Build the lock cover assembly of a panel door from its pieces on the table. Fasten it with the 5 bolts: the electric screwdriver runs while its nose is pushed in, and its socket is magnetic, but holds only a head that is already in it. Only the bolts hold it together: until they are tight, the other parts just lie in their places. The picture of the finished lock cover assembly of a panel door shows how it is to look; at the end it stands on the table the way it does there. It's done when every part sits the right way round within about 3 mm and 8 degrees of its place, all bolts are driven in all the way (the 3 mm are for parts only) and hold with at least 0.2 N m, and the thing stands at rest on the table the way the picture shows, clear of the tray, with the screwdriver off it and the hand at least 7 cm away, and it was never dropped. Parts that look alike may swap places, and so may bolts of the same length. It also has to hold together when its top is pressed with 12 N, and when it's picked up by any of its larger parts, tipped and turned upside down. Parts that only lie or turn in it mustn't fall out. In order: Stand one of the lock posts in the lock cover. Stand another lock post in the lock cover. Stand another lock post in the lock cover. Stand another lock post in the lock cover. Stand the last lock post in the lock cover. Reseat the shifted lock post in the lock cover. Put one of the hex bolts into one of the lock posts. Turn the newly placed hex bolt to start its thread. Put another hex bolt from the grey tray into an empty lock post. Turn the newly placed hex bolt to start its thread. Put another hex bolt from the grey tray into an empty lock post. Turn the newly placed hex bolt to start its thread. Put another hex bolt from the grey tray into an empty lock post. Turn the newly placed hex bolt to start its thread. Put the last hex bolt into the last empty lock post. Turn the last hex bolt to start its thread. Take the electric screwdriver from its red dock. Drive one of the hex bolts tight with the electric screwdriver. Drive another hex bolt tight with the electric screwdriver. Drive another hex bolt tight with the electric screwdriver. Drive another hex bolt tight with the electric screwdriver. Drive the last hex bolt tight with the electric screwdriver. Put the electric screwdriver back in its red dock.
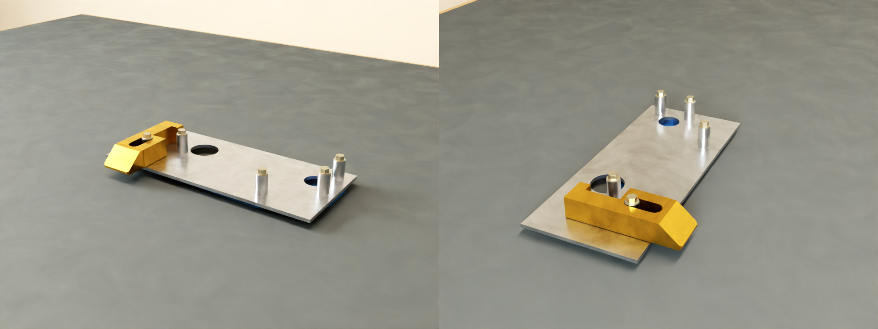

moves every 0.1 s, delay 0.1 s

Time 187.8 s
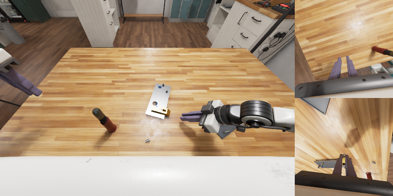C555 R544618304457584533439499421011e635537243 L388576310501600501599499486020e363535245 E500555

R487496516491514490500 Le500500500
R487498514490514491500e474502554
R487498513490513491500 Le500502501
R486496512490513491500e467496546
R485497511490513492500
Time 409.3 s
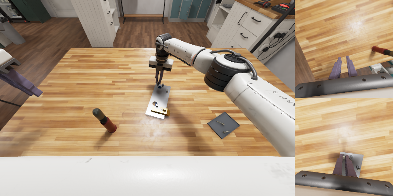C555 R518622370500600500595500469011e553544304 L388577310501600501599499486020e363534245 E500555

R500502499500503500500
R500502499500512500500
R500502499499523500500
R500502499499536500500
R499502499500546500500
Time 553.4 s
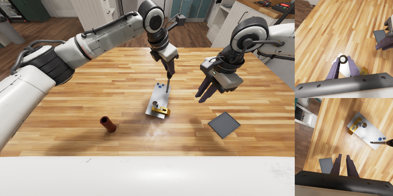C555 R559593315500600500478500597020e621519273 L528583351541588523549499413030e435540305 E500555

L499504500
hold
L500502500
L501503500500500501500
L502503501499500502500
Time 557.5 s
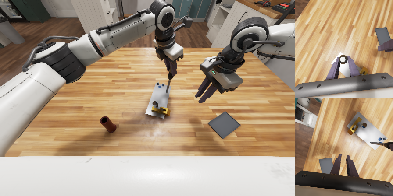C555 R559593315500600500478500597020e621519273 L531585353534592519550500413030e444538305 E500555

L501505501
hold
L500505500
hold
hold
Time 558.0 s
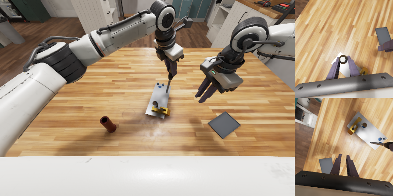C555 R559593315500600500478500597020e621519273 L531585353534592519550500413030e444538305 E500555

hold
hold
hold
hold
hold
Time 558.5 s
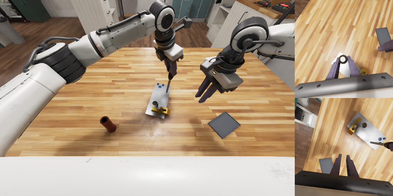C555 R559593315500600500478500597020e621519273 L531586353534592519550499413030e444538305 E500555

hold
hold
hold
hold
hold
hold
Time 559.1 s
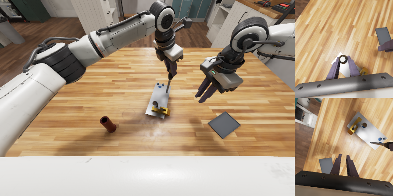C555 R559593315500600500478500597020e621519273 L531586353534592519550500413030e444538305 E500555

hold
hold
hold
hold
hold
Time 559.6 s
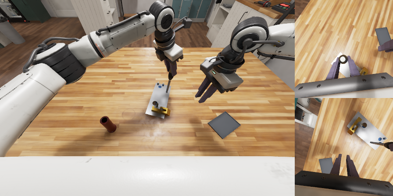C555 R559593315500600500478500597020e621519273 L531586353535592519550500413030e444538305 E500555

hold
hold
hold
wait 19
L500502500
L500499500
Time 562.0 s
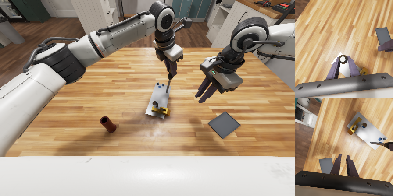C555 R559593315500600500478500597020e621519273 L531586353535592519550500413030e444538305 E500555

L500495500
L499490499
L496483495
L493481490501500499500
L489483483
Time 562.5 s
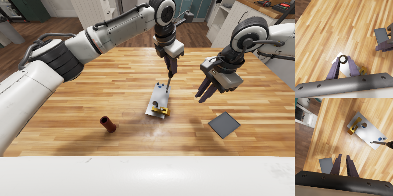C555 R559593315500600500478500597020e621519273 L530581352534592519550500413030e444536305 E500555

L483486474501500498500
L477490468501500497500
L473496464501500497500
L473501464
L476505467500501498500
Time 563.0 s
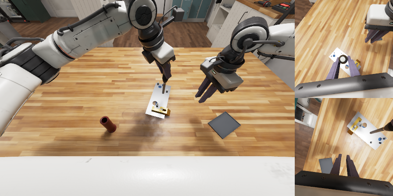C555 R559593315500600500478500597020e621519273 L519575335539589523550500413030e426538304 E500555

L482507473e473507492
L487509480500500499500
L493508488
L497506495
L499503499
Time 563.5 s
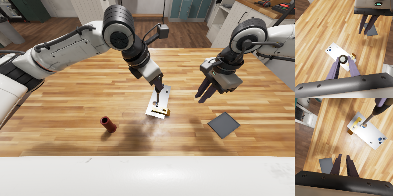C555 R559593315500600500478500597020e621519273 L511580324541588523550500413030e414543301 E500555

hold
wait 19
L499500500
L499501499
L499503499500500499500
L499504499
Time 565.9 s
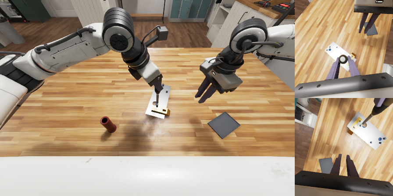C555 R559593315500600500478500597020e621519273 L511581324540588523550500413030e413543300 E500555

L499504500
L500503500
L500503500
L500503500
L500503500
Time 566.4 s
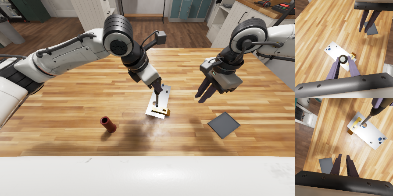C555 R559593315500600500478500597020e621519273 L510583324541588523550499413030e412545300 E500555

L500504499
L500505499
L500505500
L501504500499500502500
L503504501499500503500
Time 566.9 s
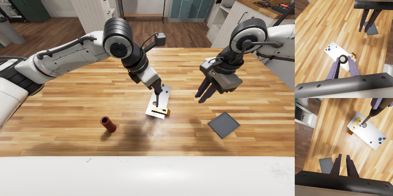C555 R559593315500600500478500597020e621520273 L511584324542588523550499413030e412546300 E500555

L503504502499500504500
L503503502498500503500
L504502502498500503500
L505502502499500503500
L504502502499500502500
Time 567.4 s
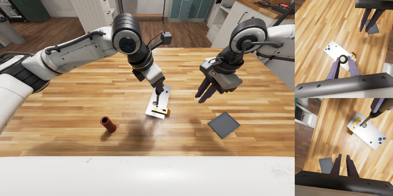C555 R559593315500600500478500597020e621519273 L512585325537591521550500413030e417544302 E500555

L503503502499500501500
L502503501499500501500
L501503500
L501504500
hold
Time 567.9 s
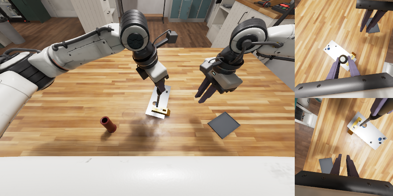C555 R559593315500600500478500597020e621519273 L514585326534592519550500413030e420543303 E500555

L500503500
hold
hold
L500504499
hold
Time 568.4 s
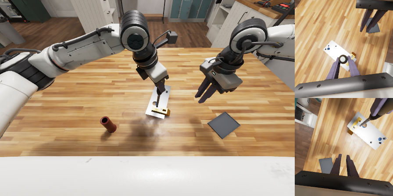C555 R559593315500600500478500597020e621519273 L514585326534592519549500413030e420543303 E500555

L500505500
hold
hold
hold
hold
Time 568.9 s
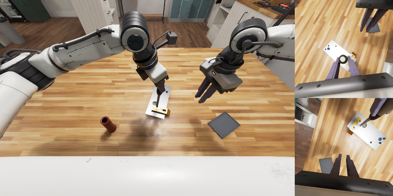C555 R559593315500600500478500597020e621520273 L514585326534592520550500413030e420543303 E500555

L500505500
hold
hold
hold
hold
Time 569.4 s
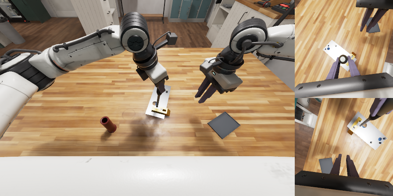C555 R559593315500600500478500597020e621520273 L514586326534592520550500413030e420543303 E500555

L500504500
hold
L500504500
hold
L499504500
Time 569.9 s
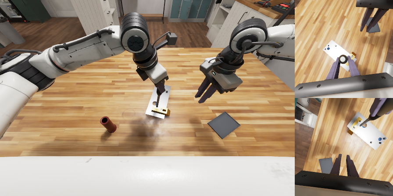C555 R559593315500600500478500597020e621519273 L514586326534592520550500413030e420543302 E500555

hold
L500504500
L500504500
hold
L500504500
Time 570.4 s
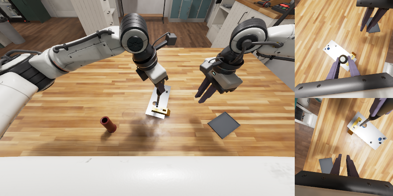C555 R559593315500600500478500597020e621519273 L514586326534592519550500413030e420543302 E500555

hold
L500504500
hold
L500504500
hold
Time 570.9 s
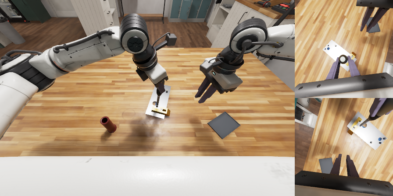C555 R559593315500600500478500597020e621519273 L514586326534592519550500413030e420544302 E500555

L500504500
hold
hold
hold
hold
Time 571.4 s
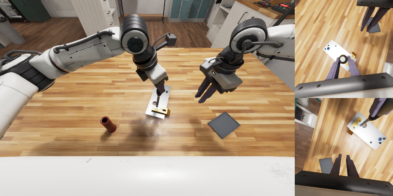C555 R559593315500600500478500597020e621519273 L514586326534592520550500414030e420544302 E500555

hold
hold
L500504500
hold
hold
hold
L500504499
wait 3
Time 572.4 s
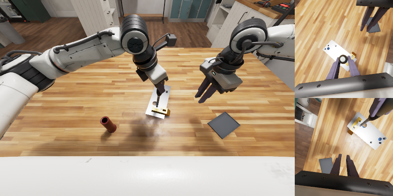C555 R559593315500600500478500597020e621519273 L514587326534592520550500413030e420544302 E500555

hold
hold
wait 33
L500501500
L500498500
L500493499
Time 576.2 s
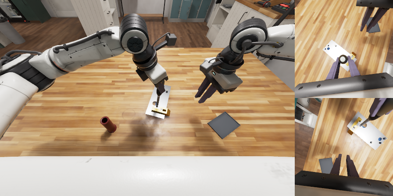C555 R559593315500600500478500597020e621519273 L514586326534592519550500413030e420544302 E500555

L501487497500500499500
L502481493501500498500
L503484489502500497500
L504490484502500496500
L504496483502500496500
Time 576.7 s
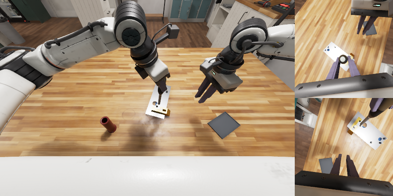C555 R559593315500600500478500597020e621519273 L515579322537590521550500413030e420541302 E500555

L504502485501500497500
L503505489501500498500
L502504495e497501500
L501503498
hold
